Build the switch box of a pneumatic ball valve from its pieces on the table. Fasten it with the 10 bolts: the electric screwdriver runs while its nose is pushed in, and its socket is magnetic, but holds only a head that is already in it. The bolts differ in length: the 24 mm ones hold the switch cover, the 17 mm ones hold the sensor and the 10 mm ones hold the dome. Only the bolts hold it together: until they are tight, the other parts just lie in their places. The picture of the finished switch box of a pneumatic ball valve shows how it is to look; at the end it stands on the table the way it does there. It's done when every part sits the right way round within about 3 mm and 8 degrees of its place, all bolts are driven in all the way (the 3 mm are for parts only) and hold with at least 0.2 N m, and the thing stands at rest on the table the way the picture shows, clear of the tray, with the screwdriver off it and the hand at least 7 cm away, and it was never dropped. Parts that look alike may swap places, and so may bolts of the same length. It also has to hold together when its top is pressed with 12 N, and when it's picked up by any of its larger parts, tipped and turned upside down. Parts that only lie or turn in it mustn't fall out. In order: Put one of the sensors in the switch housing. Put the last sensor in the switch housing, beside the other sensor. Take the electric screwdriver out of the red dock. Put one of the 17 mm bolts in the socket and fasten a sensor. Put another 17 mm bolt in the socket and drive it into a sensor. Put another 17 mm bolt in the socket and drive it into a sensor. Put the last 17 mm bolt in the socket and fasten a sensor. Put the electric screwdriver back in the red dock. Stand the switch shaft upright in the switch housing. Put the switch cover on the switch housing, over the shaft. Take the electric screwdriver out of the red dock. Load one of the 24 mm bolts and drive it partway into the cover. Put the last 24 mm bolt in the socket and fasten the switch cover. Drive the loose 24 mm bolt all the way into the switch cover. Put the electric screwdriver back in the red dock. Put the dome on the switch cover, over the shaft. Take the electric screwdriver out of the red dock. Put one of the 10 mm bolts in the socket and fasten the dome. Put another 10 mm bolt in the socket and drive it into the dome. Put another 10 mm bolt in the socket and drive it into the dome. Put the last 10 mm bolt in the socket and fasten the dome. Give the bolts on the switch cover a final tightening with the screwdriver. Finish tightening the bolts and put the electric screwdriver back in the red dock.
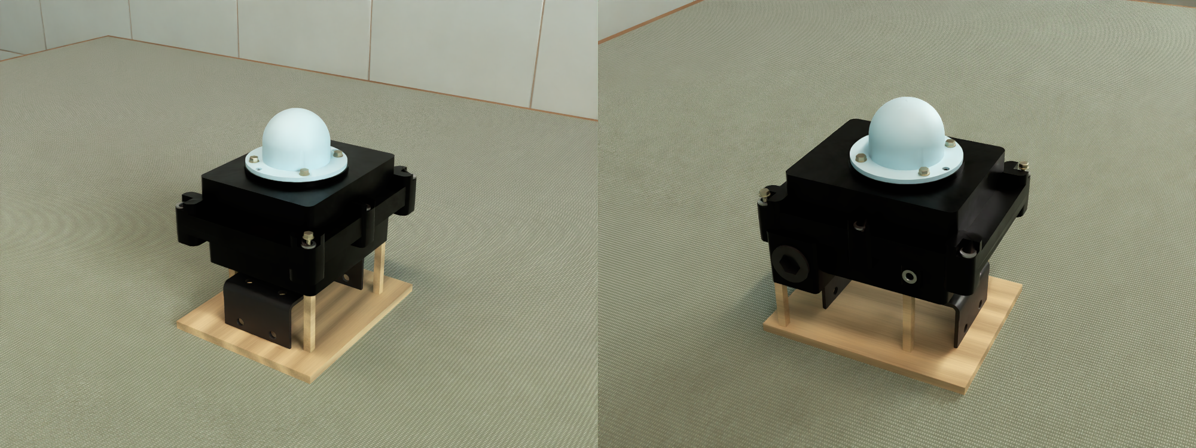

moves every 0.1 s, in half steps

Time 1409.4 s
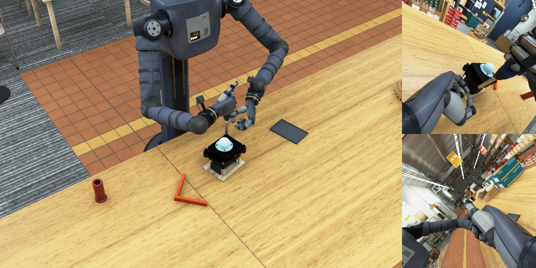C542 R522783635506503600599486494000t568593579i521536574m506529564r489527563l473539574e443812641 L529825628416541463453482587003t518466606i518439608m506457574r490460566l478461559e590801740

hold
R498512496507492501500
R495512494508484503500
R497512493506482504500
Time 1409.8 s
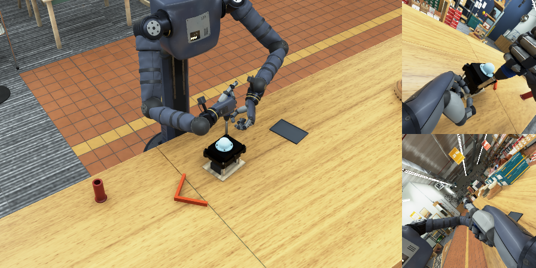C542 R520783634499502600599486501000t569593579i521536574m506529564r489527563l473539574e444811640 L529825628416541463453482587003t518466606i518439608m506457574r490460566l478461559e590801740

R497512495506486504500
hold
hold
R502510495
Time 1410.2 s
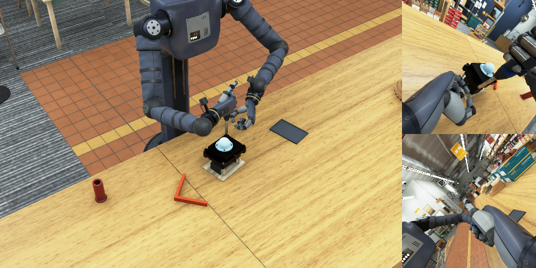C542 R520783634495503600599487506000t569593579i521536574m506529564r489527563l473539574e446810638 L529825628416541463453482587003t518466606i518439608m506457574r490460566l478461559e590801740

R501506493
R501492493
R502474495505498502500
R500470496
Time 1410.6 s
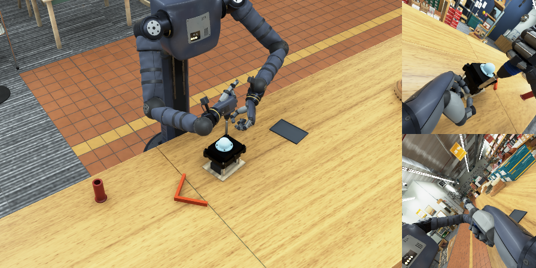C542 R520780633494500600599488506000t568594579i521536574m505529564r489527563l473539574e446809637 L529825627416541463453482586003t518466606i518439608m506457574r490460566l478461559e590801740

R499472498
R499484503
hold
hold
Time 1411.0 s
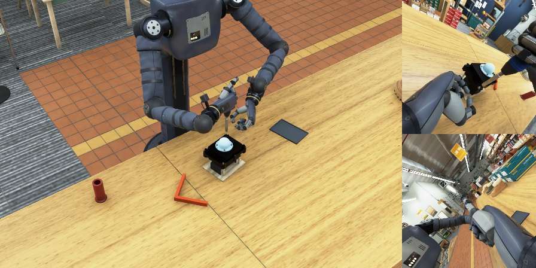C542 R520777633494499600599488506000t568594579i521536574m505529564r489527563l473539574e447808637 L529825627416541463453482587003t518466606i518439608m506457574r490460566l478461559e590801740

hold
hold
hold
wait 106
R497494499499502498500
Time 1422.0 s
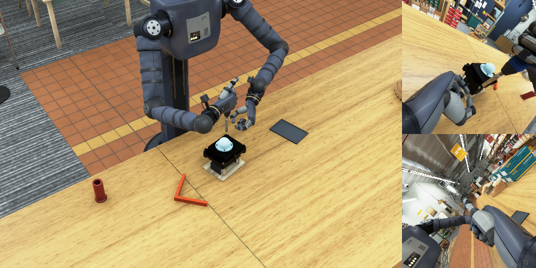C542 R520777633494499600599488506000t568594579i521536574m505529564r489527563l473539574e447808637 L529825627416541463453482586003t518466606i518439608m506457574r490460566l478461559e590801740

R493482494499504498500
R480472485498510501500
R455468470498520501500
R435468456499528498500
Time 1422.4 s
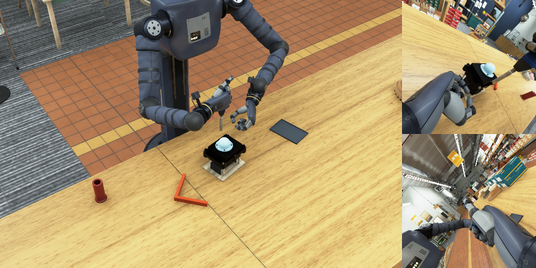C542 R514772628505499600599488495000t568594579i521536574m505529564r489527563l473539574e441808636 L529825627416541463453482586003t518466606i518439608m506457574r490460566l478461559e590801740

R425472445501534497500
R423476441501536497500
R422480442499536498500
R423484444499536498500
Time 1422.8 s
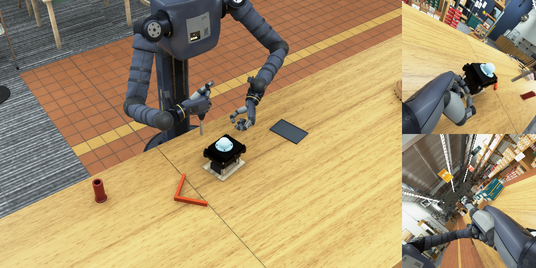C542 R498767615532498595594486468000t568594579i521536574m505529564r489527563l473539574e425808638 L529825627416541463453482587003t518466606i518439608m506457574r490460566l478461559e590801740

R424486447499536498500
R428488450499536498500
R429492454501538497500
R430494456501538497500
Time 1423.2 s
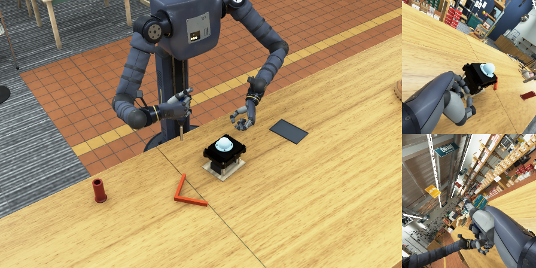C542 R483765603558497581580485442000t568594579i521536574m505529564r489527563l473539574e413808643 L529825627416541463453482587003t518466606i518439608m506457574r490460566l478461559e590801740

R432496455500536500500
R435496451500536500500
R438498452501536497500
R437498457499536498500
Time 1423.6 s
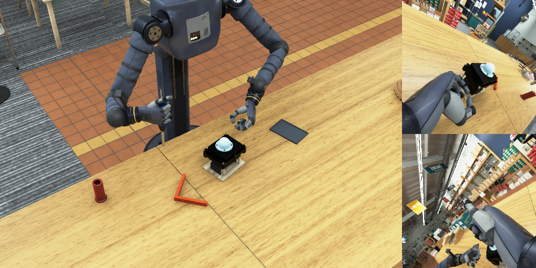C542 R469764592578495562561485422000t568594579i521536574m505529564r489527563l473539574e405808650 L529825627416541463453482586003t518466606i518439608m506457574r490460566l478461559e590801740

R438498458499536498500
R438498458500538500500
R438500458502538499500
R437500457501536497500
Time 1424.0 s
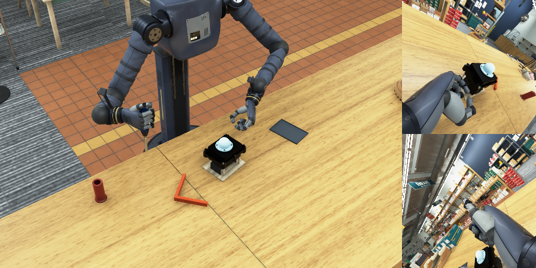C542 R456764581592494538537485408000t568594579i521536574m505529564r489527563l473539574e401809655 L529825627416541463453482587003t518466606i518439608m506457574r490460566l478461559e590801740

R439504456499536498500
R439506456500538500500
R439506456500538500500
R437506455500538500500
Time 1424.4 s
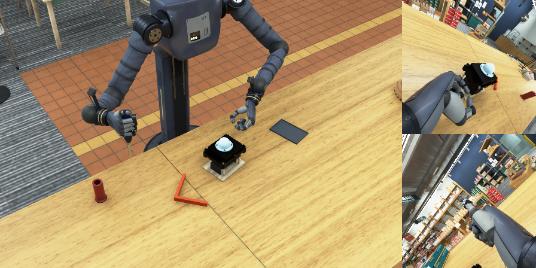C542 R442766570599493511509485402000t568594579i521536574m505529564r489527563l473539574e400810659 L529825627416541463453482586003t518466606i518439608m506457574r490460566l478461559e590801740

R435508451500538500500
R434508449502538499500i500500495
R436510448501538497500i500500495e494498505
R434514449499538498500r500502495
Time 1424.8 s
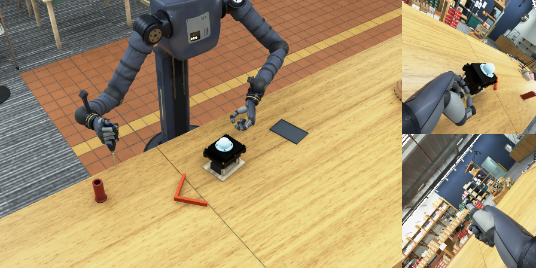C542 R428768557598491482481485403000t566595579i521535572m505528563r489527562l473539574e399811661 L529825627416541463453482586003t518466606i518439608m506457574r490460566l478461559e590801740

R430518449500538500500i500500495
R429524447502536499500
R439530449502532499500i501500495r500502495
R455536461500526500500
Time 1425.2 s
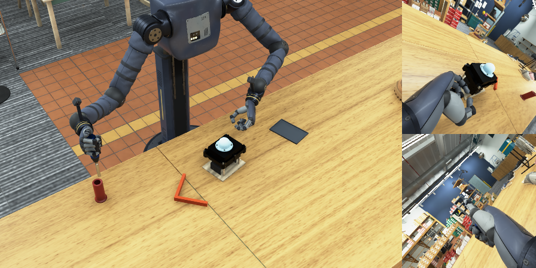C542 R413774545590490458457486411000t566595579i522534572m505528563r489527562l473538574e401811659 L529825627416541463453482586003t518466606i518439608m506457574r490460566l478461559e590801740

R478536482501516502500
R494528496i500500495
R501514502
hold
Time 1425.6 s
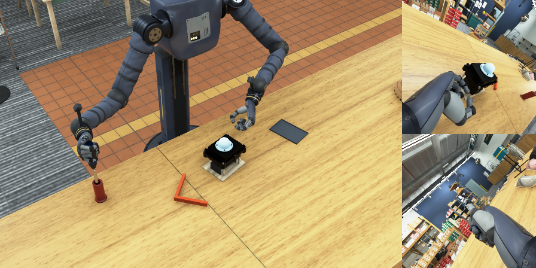C542 R411780544588490454453486413000t566595579i521534572m505528563r489527562l473538574e404813659 L529825627416541463453482586003t518466606i518439608m506457574r490460566l478461559e590801740

hold
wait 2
R501496502503500501500
hold
R501498502
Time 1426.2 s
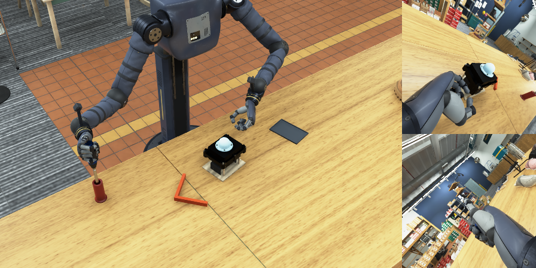C542 R411780544588491454453487413000t566595579i521534572m505528563r489527562l473538574e403813659 L529825627416541463453482586003t518466606i518439608m506457574r490460566l478461559e590801740

hold
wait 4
R501502502
R499518503r500502495
R499536503503498501500
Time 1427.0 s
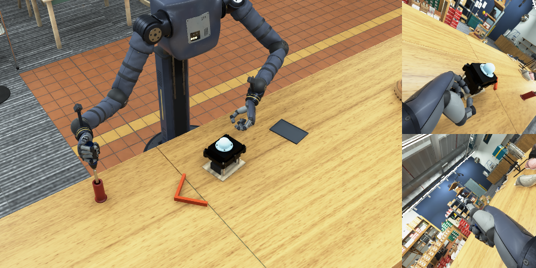C542 R411781544588491454453487413000t566595579i521534572m505528563r489527562l473538574e404813660 L529825627416541463453482586003t518466606i518439608m506457574r490460566l478461559e590801740

R499554503
R499562503502500499500
R500562500
R499556498
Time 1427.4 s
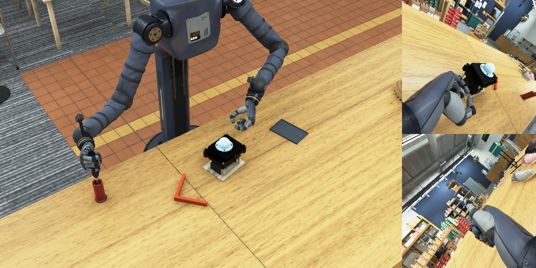C542 R411794544589490454454489412000t566595579i521534572m505528563r489526562l473538574e409816660 L529825627416541463453482586003t518466606i518439608m506457574r490460566l478461559e590801740

R502542499i500500495
R503530501
R501522502
R498516501
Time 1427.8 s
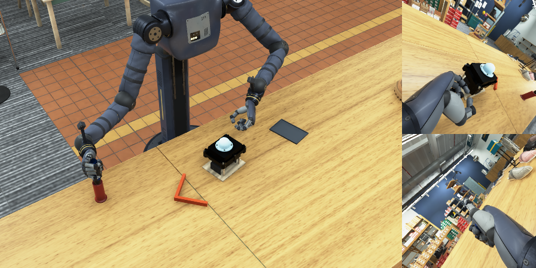C542 R411802544589491455454489412000t566595579i521534572m505528563r489526562l473538574e412817659 L529825627416541463453482586003t518466606i518439608m506457574r490460566l478461559e590801740

R500508500
hold
hold
Ri500500494
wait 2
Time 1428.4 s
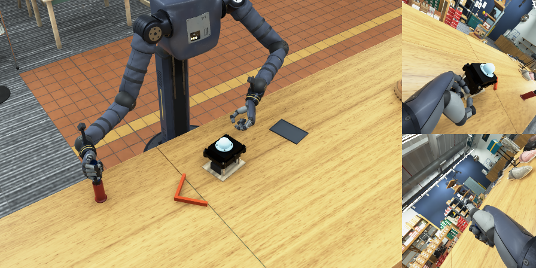C542 R411803544589491455454488412000t566595579i521534571m506528563r489526562l473538574e412817659 L529825627416541463453482586003t518466606i518439608m506457574r490460566l478461559e590801740

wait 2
Ri500501498m500502499r500502499l500501498
Ri500511516m500511522r500511520l499509507
Ri501531527m499533541r499533538l497523515
Ri502542529m499550541r498545538l496527515
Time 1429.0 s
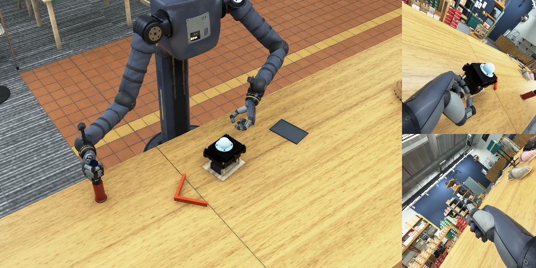C542 R411804544589492455454488412000t565595580i522552593m505546594r489545591l471553585e412817659 L529825627416541463453482587003t518466606i518439608m506457574r490460566l478461559e590801740

Ri502533517m499546526r498542523l497519509
Ri501516507m500527510r499524508l498508503
Ri500508501m500511503r499510502l499504501
Rr500503501
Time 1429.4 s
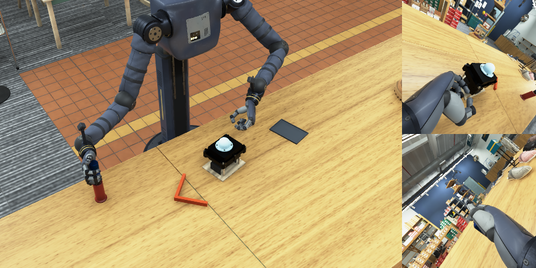C542 R411804544589491455454489412000t565595580i523578605m505584611r487578606l468567591e412817659 L529825627416541463453482587003t518466606i518439608m506457574r490460566l478461559e590801740

R496498500i500503500
R485492496
R467486491
R448482487
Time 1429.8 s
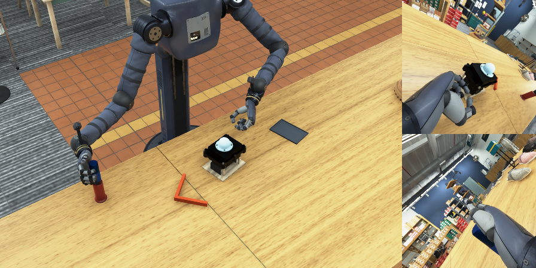C542 R406802543589491455454489412000t565595580i523580605m505584611r487578606l468568591e410815657 L529825627416541463453482586003t518466606i518439608m506457574r490460566l478461559e590801740

R432480483
R421478478
R423468477
R440454484
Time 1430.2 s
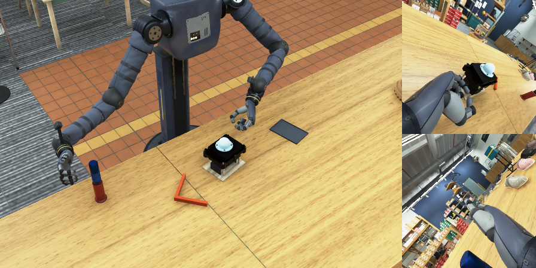C542 R390795538589491455454489412000t565595580i523580605m505584611r487578606l468568591e402805649 L529825627416541463453482586003t518466606i518439608m506457574r490460566l478461559e590801740

R461448492
R480454496
R493468499
hold
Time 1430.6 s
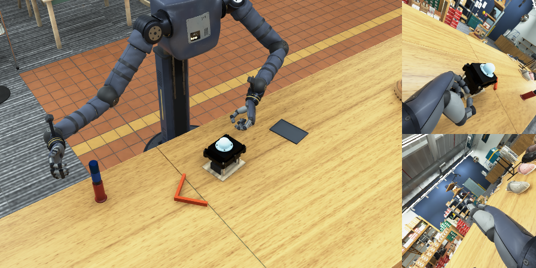C542 R386787537589491455454488412000t565595580i523580605m505584611r487578606l468568591e397801647 L529825627416541463453482586003t518466606i518439608m506457574r490460566l478461559e590801740

R500498500
hold
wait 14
Lt500502501i500499500
L500488500t499507502i499494500
